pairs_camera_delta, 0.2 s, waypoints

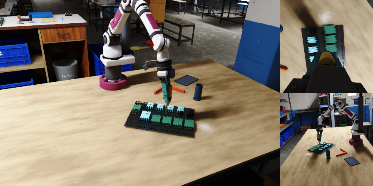R 128 20 1028, 16 91 39, -40 42 -82, 37. Camera 621, 2 -88 -47

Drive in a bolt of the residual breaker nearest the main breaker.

position x=+0 y=+2 z=+1 rotation rx=+0.1 ry=+0.1 rz=-0.1 grip=-36
